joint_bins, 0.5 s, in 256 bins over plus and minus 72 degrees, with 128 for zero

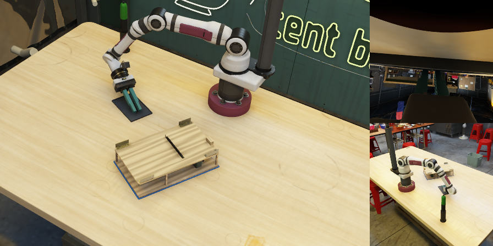R joints 72 77 67 5 112 -12, 255 -270 17, 43 80 -41, -88 47 0, 11. Camera 1498 624 1301, -66 -36 -66, -52 85 5

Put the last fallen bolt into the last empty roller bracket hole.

128 128 128 128 128 128 0
